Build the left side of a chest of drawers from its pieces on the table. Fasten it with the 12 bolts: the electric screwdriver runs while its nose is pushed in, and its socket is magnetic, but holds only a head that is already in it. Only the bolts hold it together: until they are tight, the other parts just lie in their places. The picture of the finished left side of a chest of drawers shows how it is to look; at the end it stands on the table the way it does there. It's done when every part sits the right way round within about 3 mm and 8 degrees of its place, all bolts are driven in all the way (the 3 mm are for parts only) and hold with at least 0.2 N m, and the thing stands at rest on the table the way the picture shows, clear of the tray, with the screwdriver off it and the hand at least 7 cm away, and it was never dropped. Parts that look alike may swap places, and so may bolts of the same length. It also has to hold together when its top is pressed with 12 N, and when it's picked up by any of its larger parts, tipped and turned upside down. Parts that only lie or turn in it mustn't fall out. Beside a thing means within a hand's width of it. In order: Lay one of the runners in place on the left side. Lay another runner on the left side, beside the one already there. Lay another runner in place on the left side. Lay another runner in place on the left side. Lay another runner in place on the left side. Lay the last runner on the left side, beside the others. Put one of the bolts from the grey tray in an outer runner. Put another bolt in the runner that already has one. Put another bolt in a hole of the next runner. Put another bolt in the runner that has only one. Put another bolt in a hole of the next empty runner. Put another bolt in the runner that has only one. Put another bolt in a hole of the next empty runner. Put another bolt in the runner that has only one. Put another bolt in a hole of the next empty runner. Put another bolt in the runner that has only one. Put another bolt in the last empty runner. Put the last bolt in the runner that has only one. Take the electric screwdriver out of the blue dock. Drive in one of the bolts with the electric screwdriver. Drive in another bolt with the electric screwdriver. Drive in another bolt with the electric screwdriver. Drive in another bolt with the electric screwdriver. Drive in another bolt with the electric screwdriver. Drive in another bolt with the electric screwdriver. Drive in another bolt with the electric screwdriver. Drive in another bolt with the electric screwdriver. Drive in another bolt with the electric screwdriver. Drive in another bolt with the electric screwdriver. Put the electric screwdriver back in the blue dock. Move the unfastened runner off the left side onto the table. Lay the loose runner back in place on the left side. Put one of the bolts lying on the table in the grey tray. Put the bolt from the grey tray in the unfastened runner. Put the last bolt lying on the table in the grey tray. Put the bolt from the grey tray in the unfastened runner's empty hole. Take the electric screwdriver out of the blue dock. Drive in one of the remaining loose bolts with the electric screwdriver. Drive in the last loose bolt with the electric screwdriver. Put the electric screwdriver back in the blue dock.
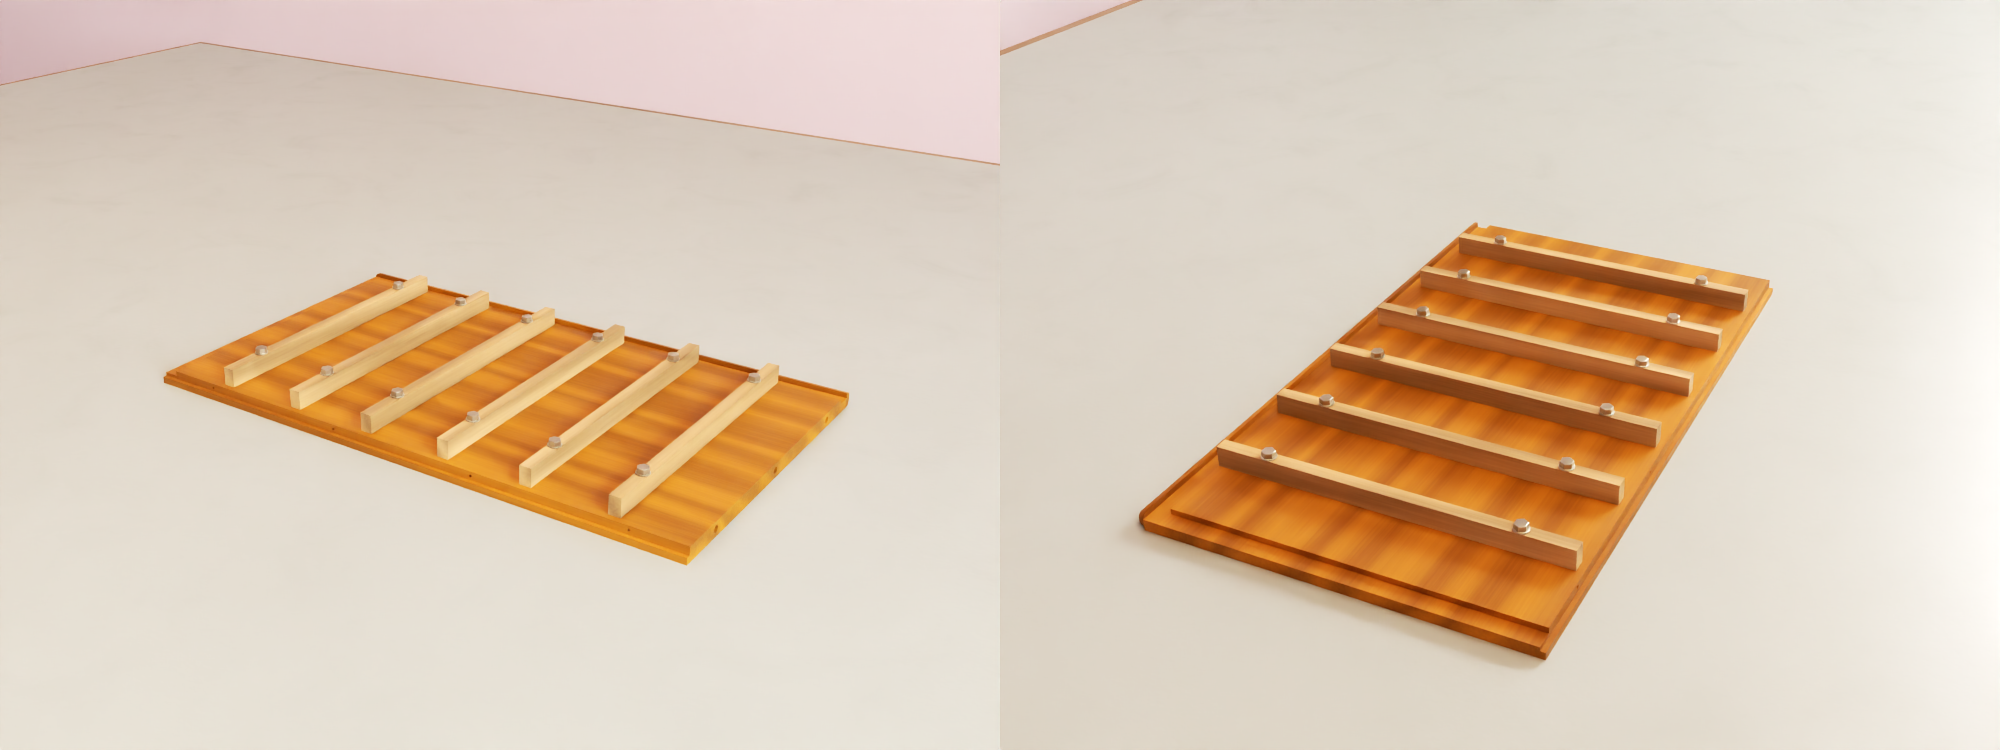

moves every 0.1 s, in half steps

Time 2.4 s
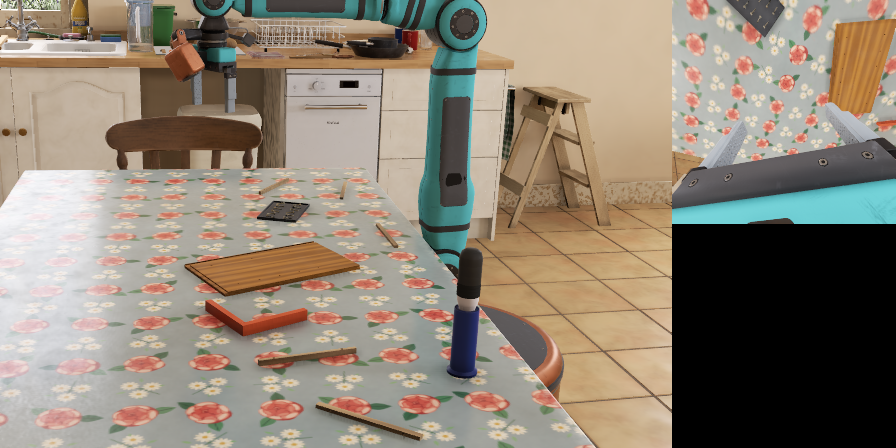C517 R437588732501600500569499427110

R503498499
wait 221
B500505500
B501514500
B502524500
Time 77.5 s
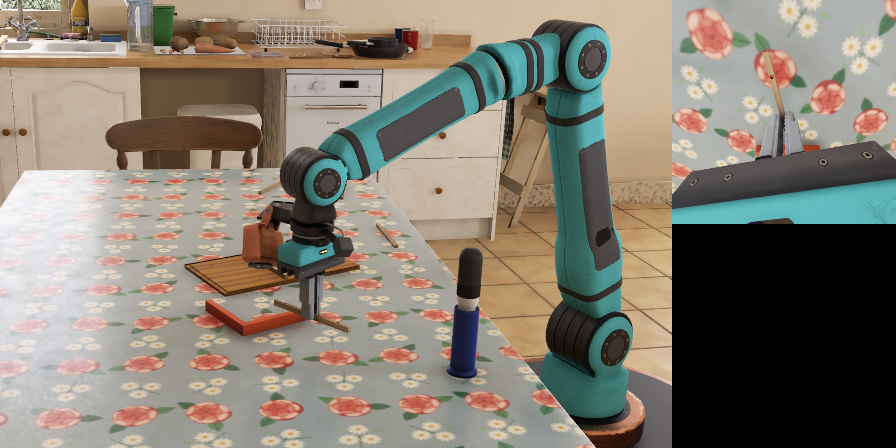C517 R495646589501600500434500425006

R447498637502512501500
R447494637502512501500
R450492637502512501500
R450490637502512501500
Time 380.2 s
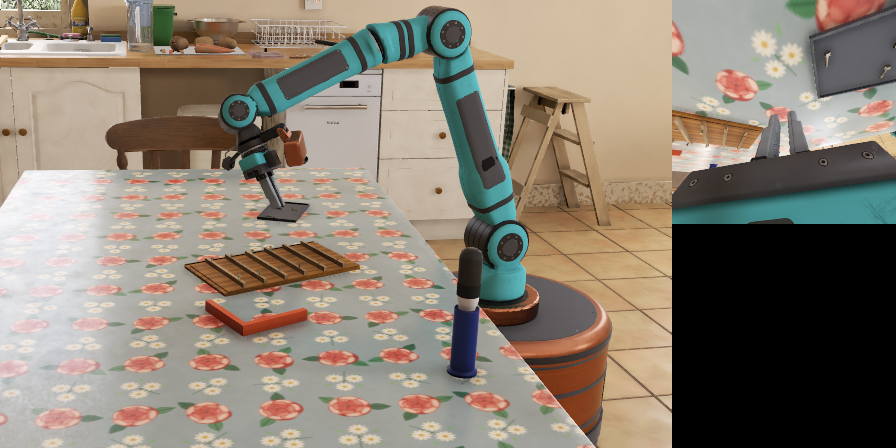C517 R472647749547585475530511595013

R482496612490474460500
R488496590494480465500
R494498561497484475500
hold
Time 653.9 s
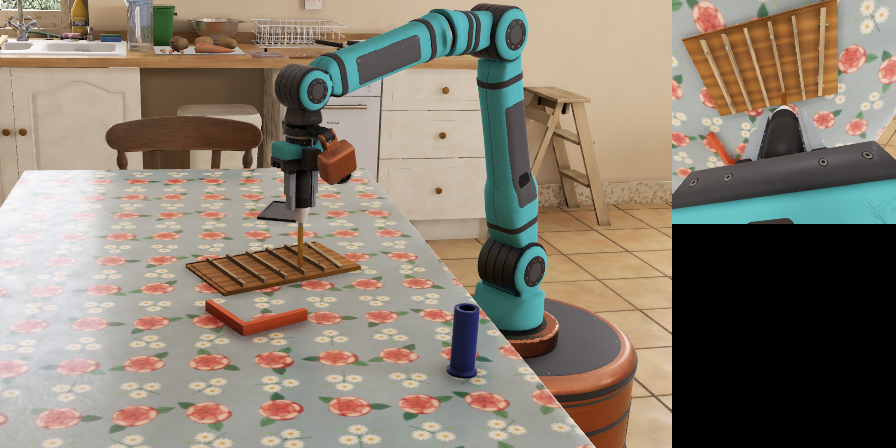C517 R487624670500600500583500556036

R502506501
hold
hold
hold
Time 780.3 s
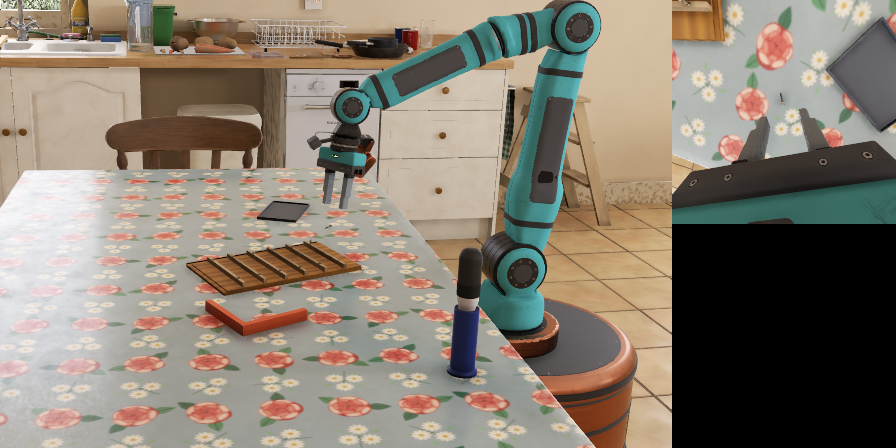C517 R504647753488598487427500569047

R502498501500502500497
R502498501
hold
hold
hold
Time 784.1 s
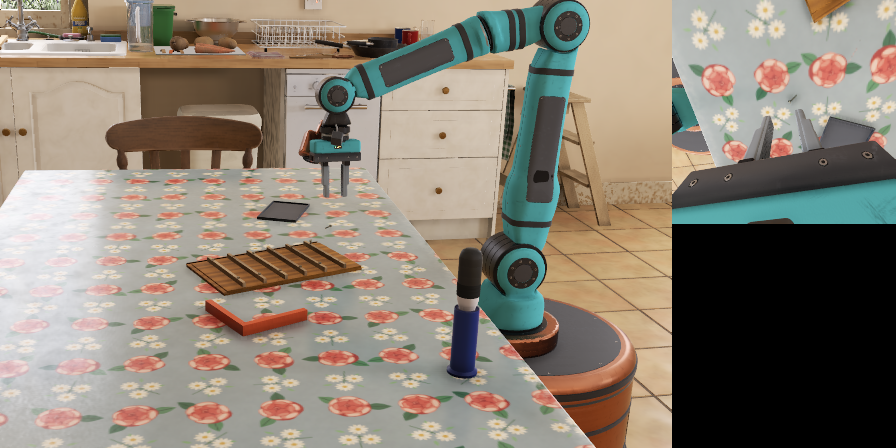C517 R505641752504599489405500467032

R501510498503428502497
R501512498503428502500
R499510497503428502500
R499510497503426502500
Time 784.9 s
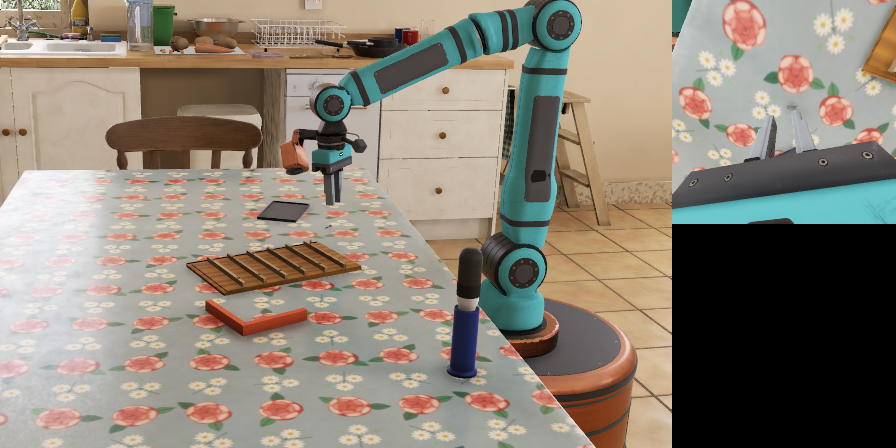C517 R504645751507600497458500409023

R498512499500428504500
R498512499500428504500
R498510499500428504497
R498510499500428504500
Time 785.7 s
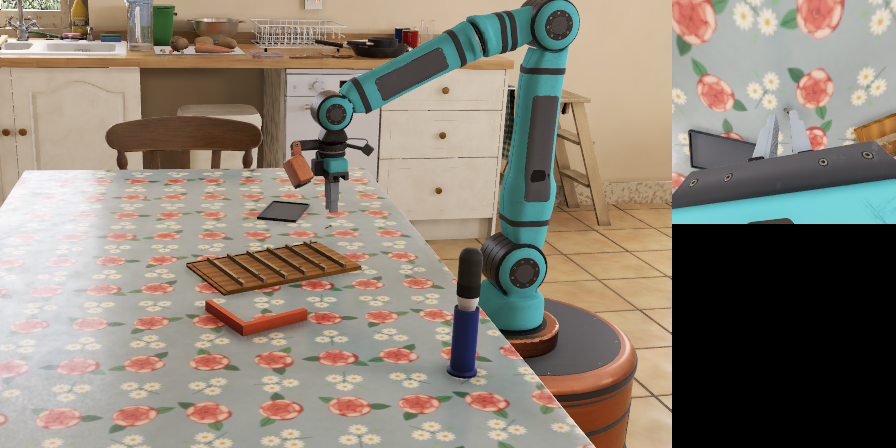C517 R503649751503600501535500406017

R498510496498428503497
R498510496498432503500
R499516497498442503500
R501528498498456503500
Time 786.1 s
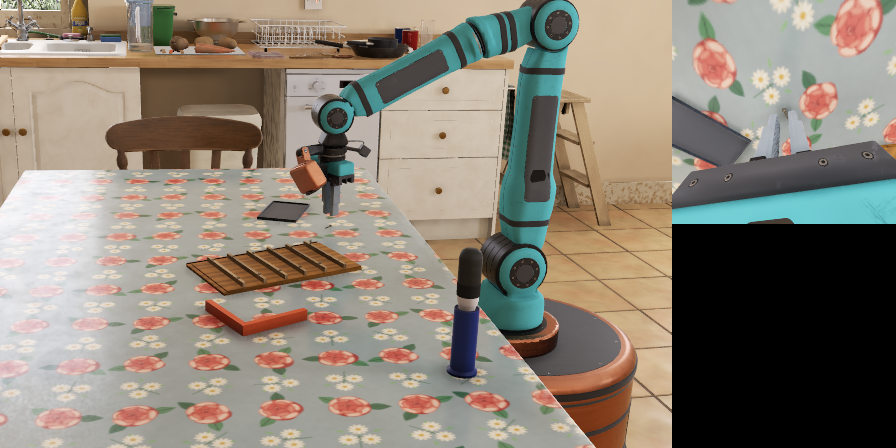C517 R503651751501600500564499423014

R500538500499472502500
R500544500500484500500
R500536500
R500524500
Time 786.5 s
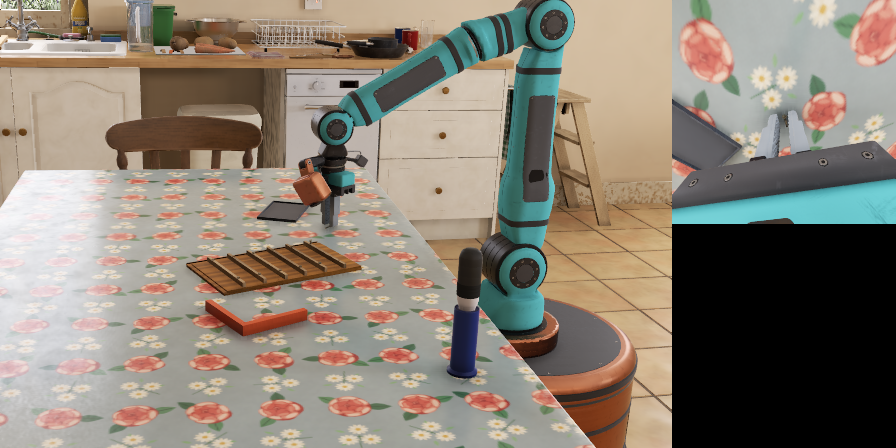C517 R502658751501600500573499432014

hold
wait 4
R503498499
R504498500
R506498499
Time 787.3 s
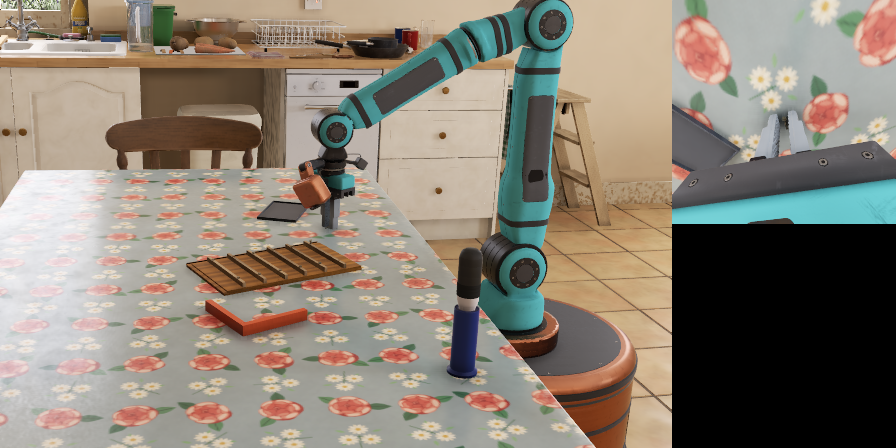C517 R502659751501600500573499432014

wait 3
R502498501
hold
R502498501500500500493
hold
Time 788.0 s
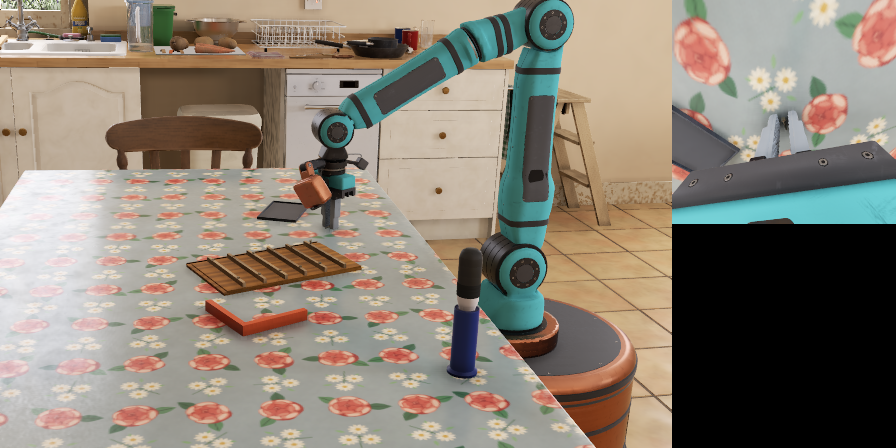C517 R503659751501600500573499432008

hold
hold
hold
R502498501499500502497
hold
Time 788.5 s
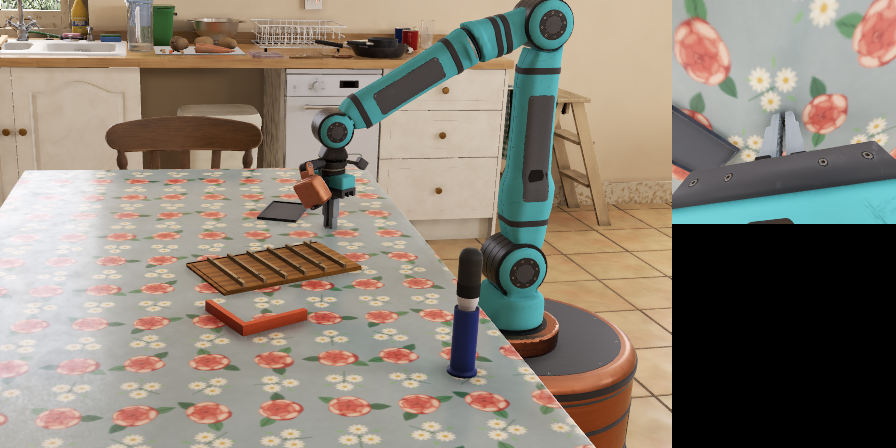C517 R503659751501600500573499432006

hold
hold
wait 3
R503490499
R502474501
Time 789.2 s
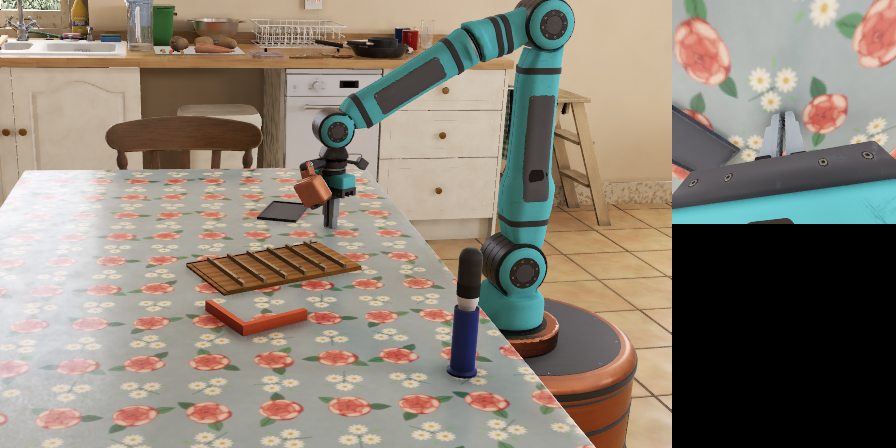C517 R503659751500600500573500432006

R497452505500506500500
R486436515500518500500
R470436528500532500500
R455456545500548500500
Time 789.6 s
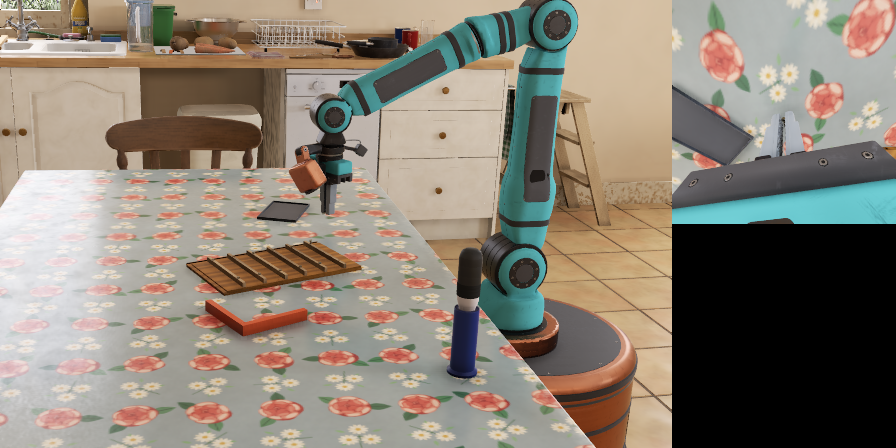C517 R500650753500600500566499425006

R443480556500560500500
R438496563500568500500
R436500563500570500500
R436500566500570500500
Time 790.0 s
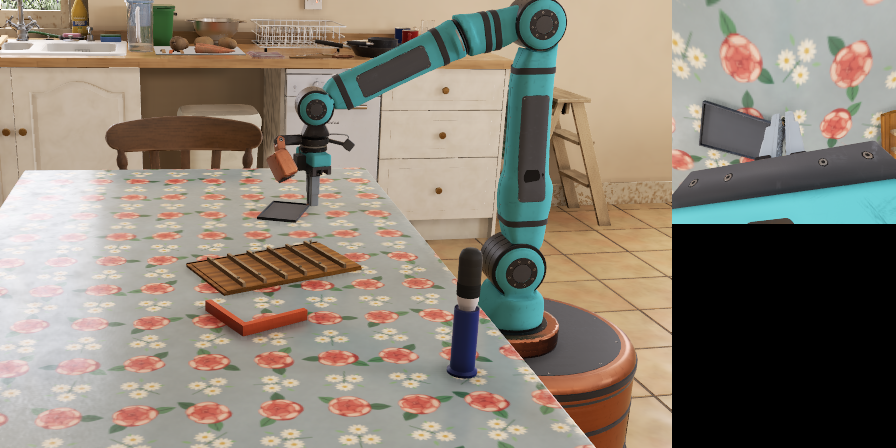C517 R491649762501600499535499406006

R436502566502570501500
R436502566502570501500
R438506563502566501500
R446514554502558501500
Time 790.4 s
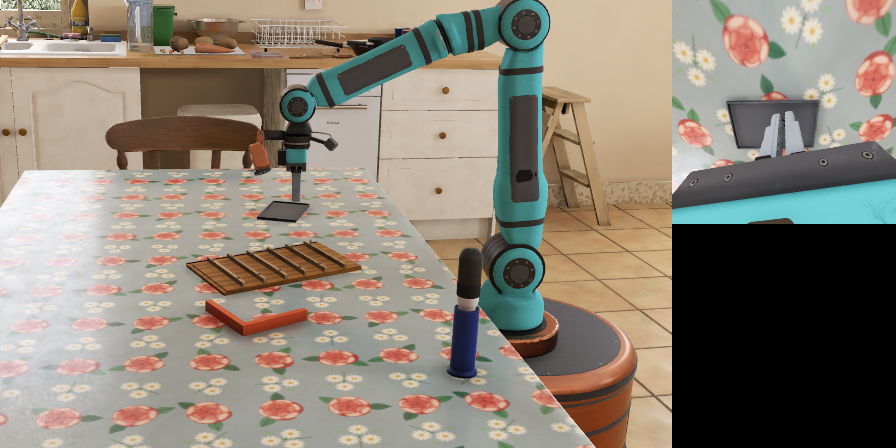C517 R480650773501600499498499400006

R458524542502546501500
R474532526502530501500
R486536515
R497536505
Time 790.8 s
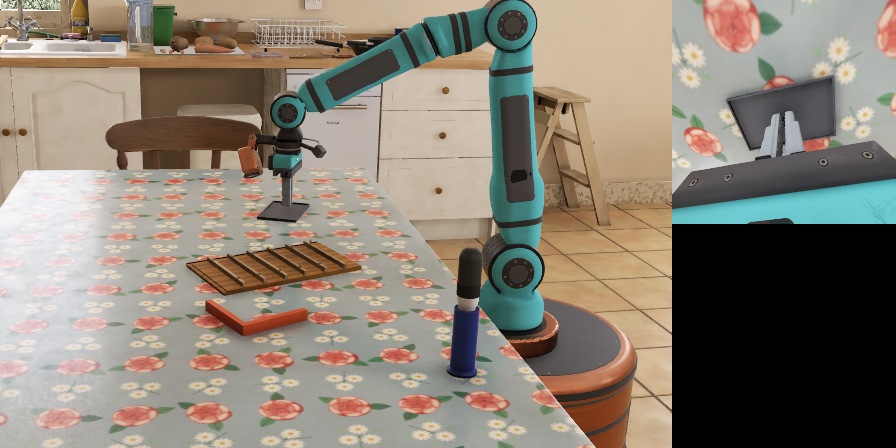C517 R476654777501600499482500402006

R499530502
hold
hold
hold
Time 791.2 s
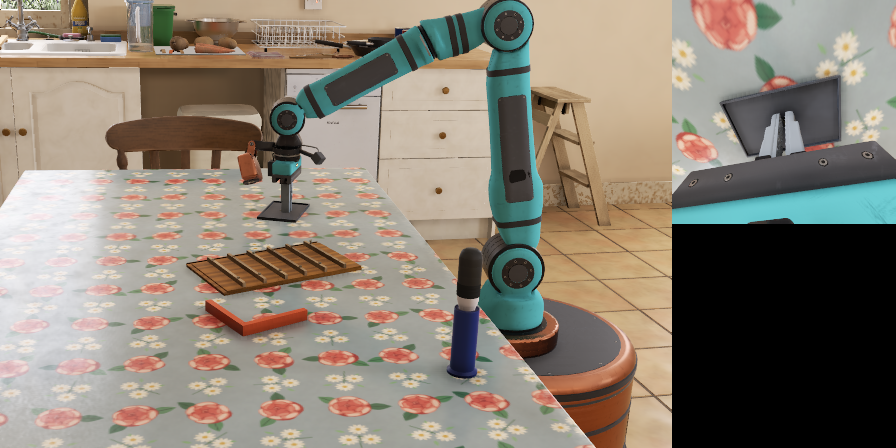C517 R476658777500600500481500402006

hold
hold
hold
R503498499500500500507
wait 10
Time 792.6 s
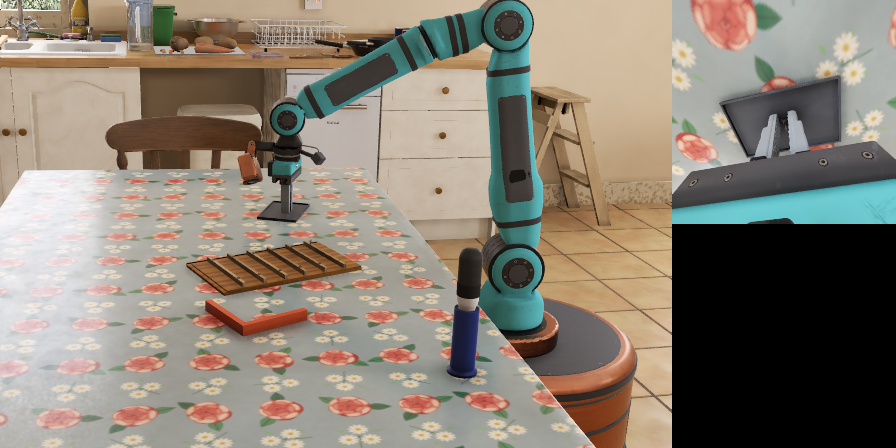C517 R476658777500600500481500402013

R502496501500500500509
R499484502499500494500
R494470501498500489522
R489454502496502481500
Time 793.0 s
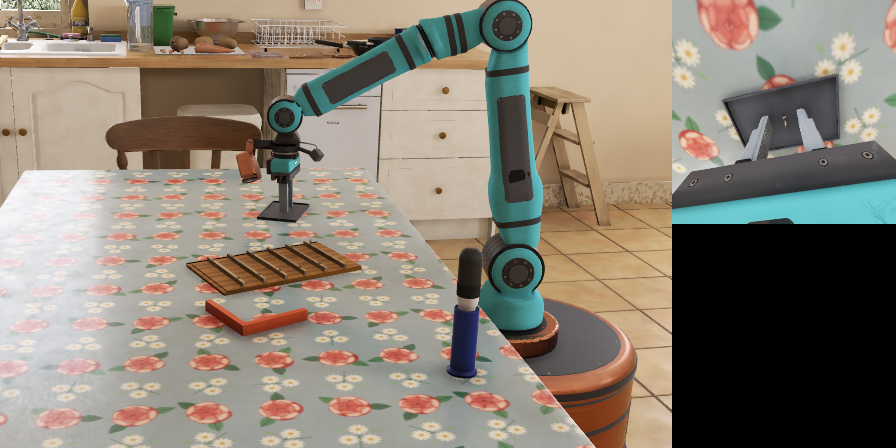C517 R475656777504600499481500402037

R483444504495502478508
R485446505496500476500
R487452501496500481500
R493468500
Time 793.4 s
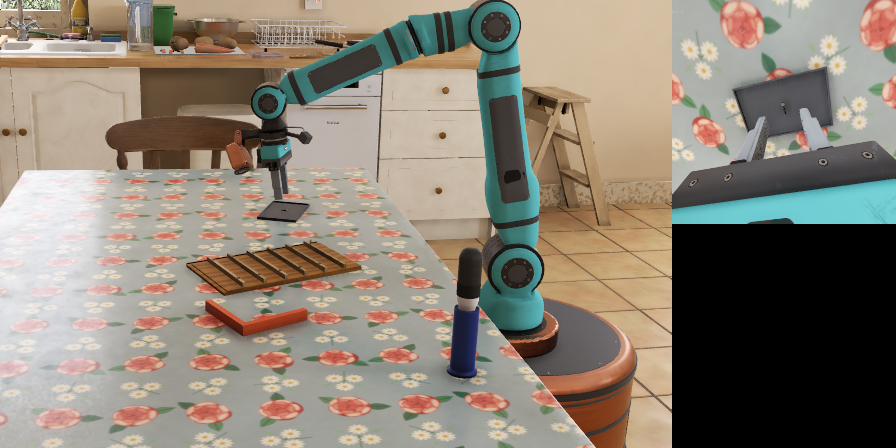C517 R472648778515599496481499402045

hold
R502490501499500497500
hold
hold
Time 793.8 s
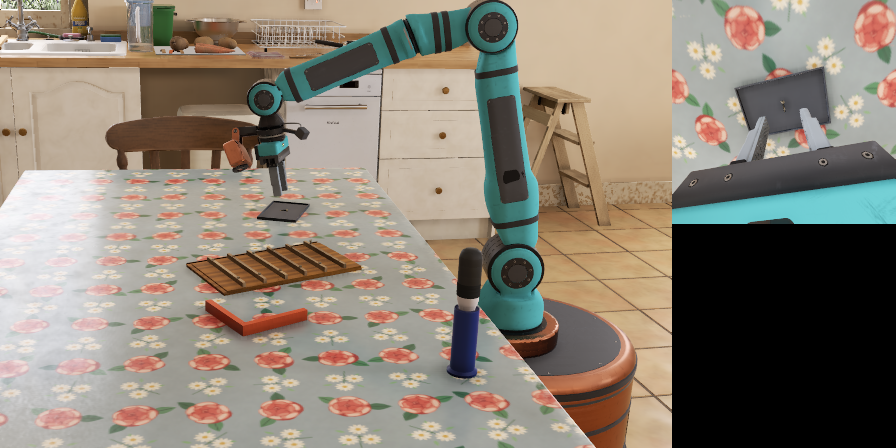C517 R472647778517598496481499402045

R503498499
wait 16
R502498501502500501496
R500498500503500509500
R500500500503500521494
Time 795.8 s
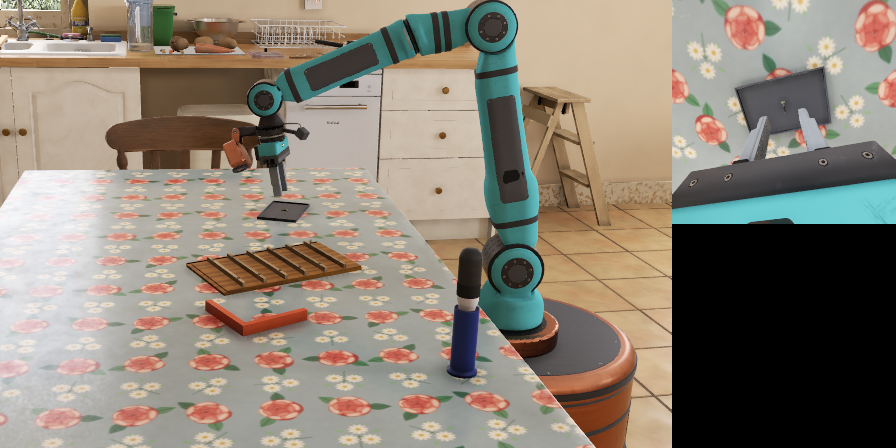C517 R472647778517599496481500402041

R500500500505500537500
R500498500508498550493
R497498501510498561500
R497496501512498570493
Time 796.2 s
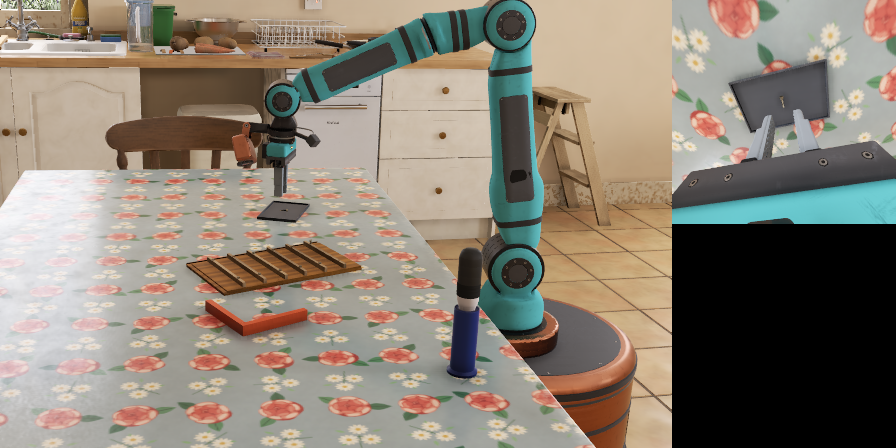C517 R472648778499600500481499402028

R496494502512500574500
R496492502513500575494
R497490501513500572500
R498490499512498567497
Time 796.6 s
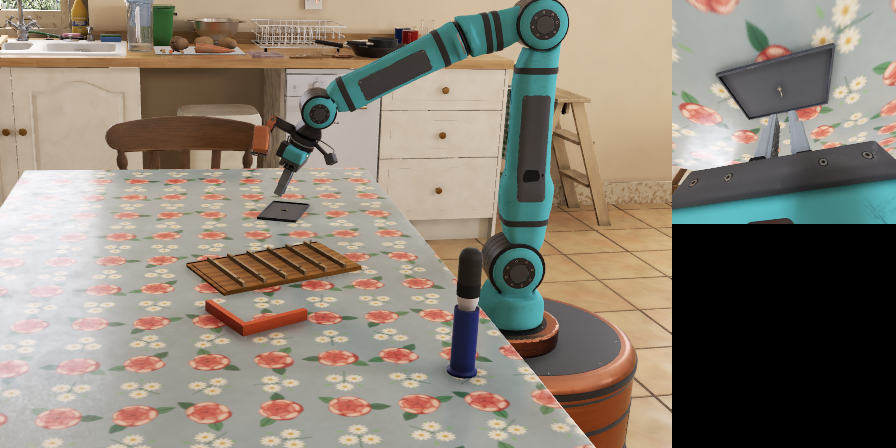C517 R470647779457590509481500402015

R501490498509498556500
R501492498505498544500
R502494497503498528500
hold
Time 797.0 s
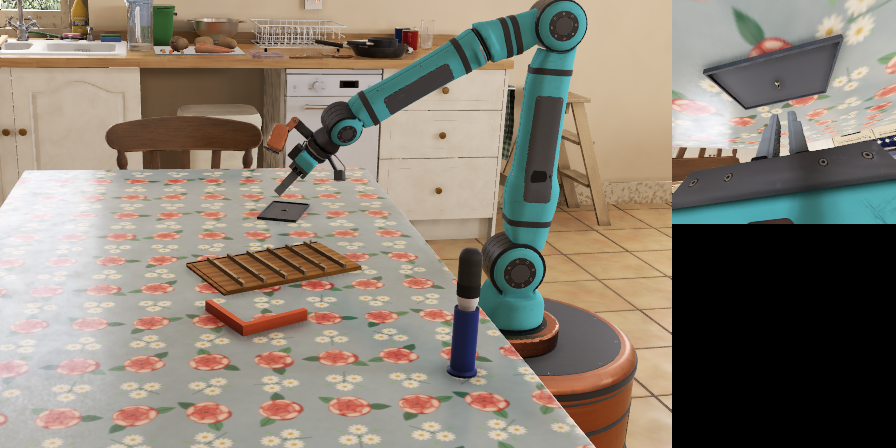C517 R470647779437576512482500402012

hold
hold
hold
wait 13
R504502500
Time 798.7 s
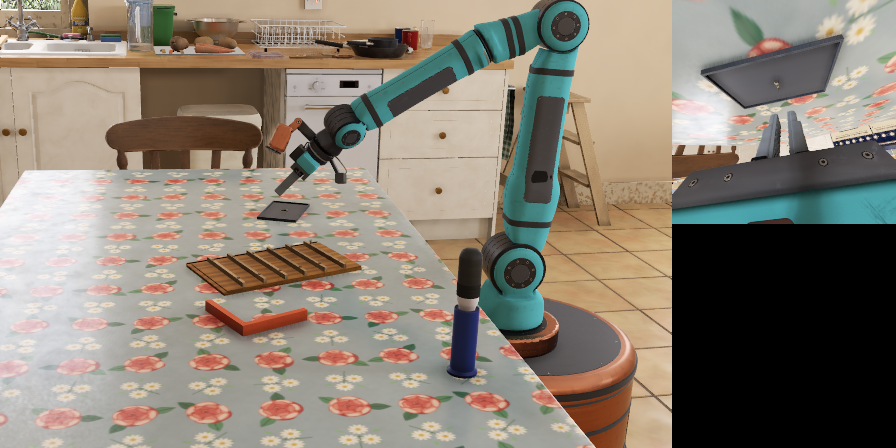C517 R470647778433574512482500402012

R510514499
R517530499500502500500
R523544498500504500500
R521548497
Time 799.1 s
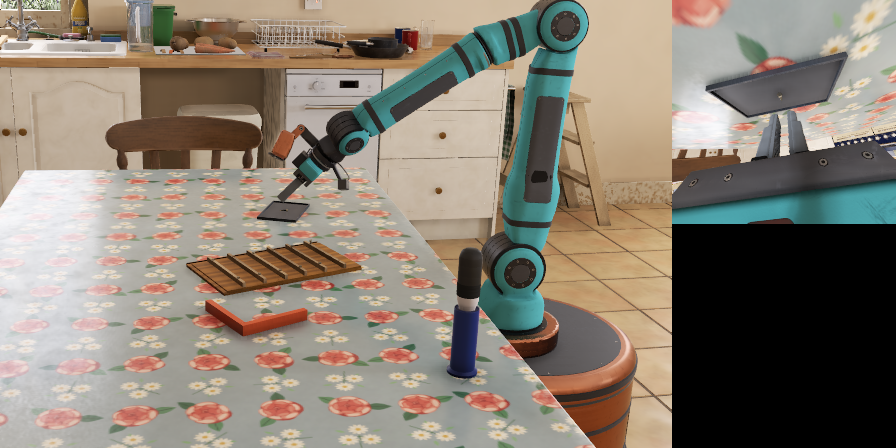C517 R472651778434574513481500402012

R516544498499504502500
R510534499
hold
R503508499
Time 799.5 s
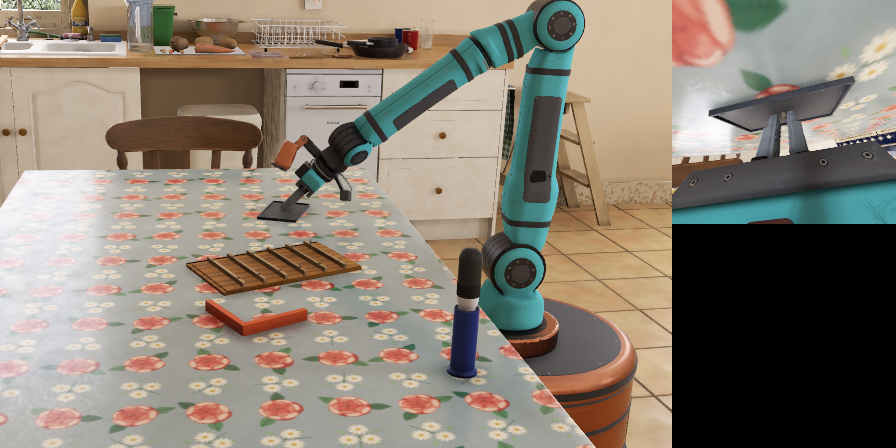C517 R474657778433573514480499402012

hold
hold
hold
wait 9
R503500499500500500497
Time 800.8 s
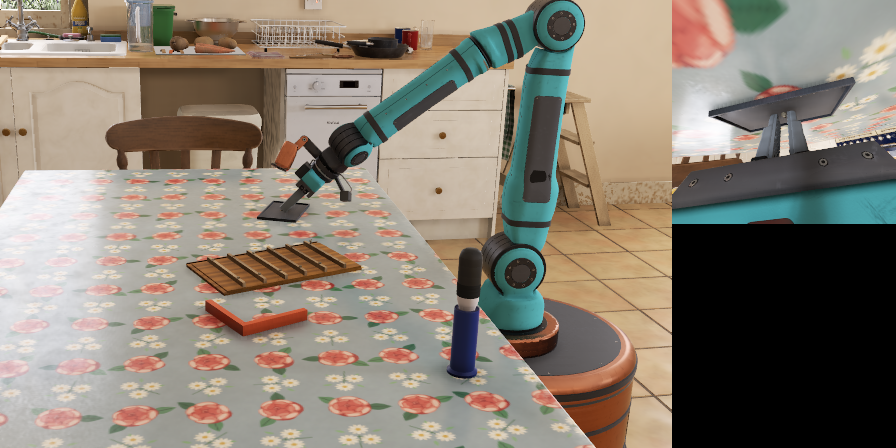C517 R474657778433573514480500402012

R503500499500500500507
hold
R502500501500500500497
hold
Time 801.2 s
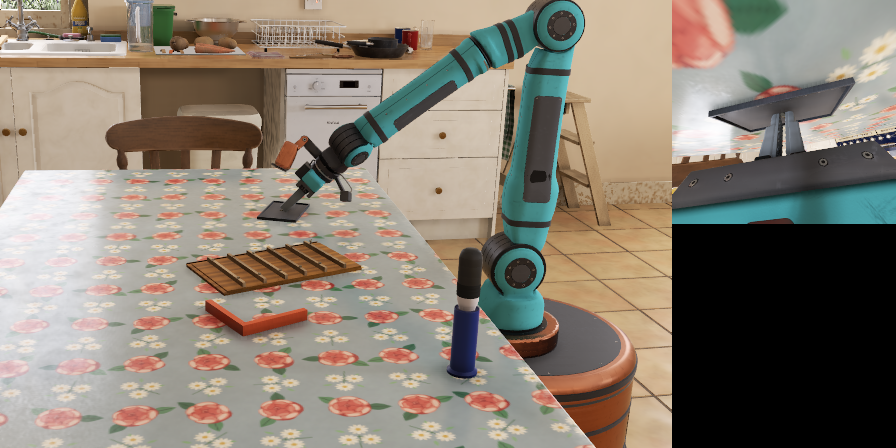C517 R474657778433573514480500402006

hold
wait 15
R502496501499500497500
R503478499498502489500
R507460493497504479500
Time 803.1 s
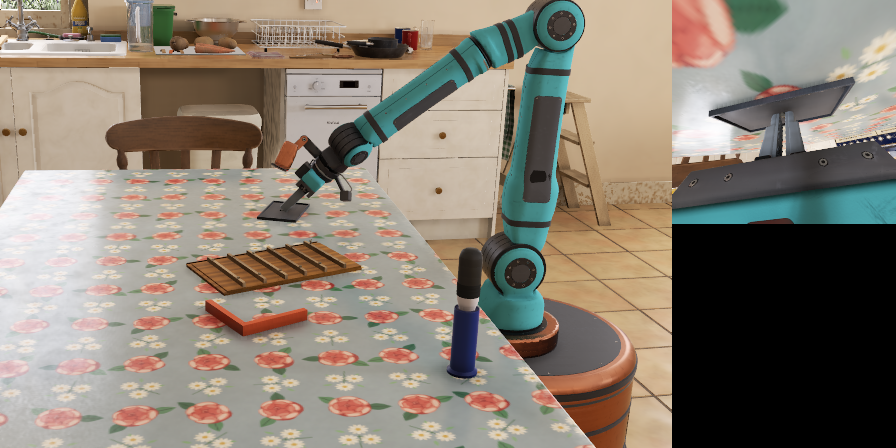C517 R474657778434574514479500402006

R518448464492510464500
R534450429489518455500
R547464390485526445500
R556478365482534443500
